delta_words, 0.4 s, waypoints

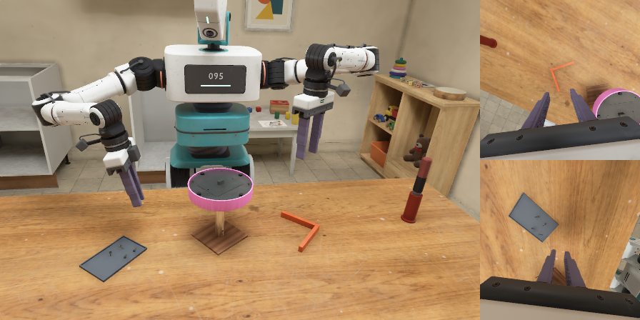R -268 531 809, 22 98 1, -5 0 100, 22. L 207 387 866, 0 100 0, -70 0 -72, 52. Base. Camera 655, 2 44 90, 100 -4 0

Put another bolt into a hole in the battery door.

R left 29 down 36 near 34 tipaway 3 cw 23 tipleft 7 L right 0 tipaway 0 B500500500
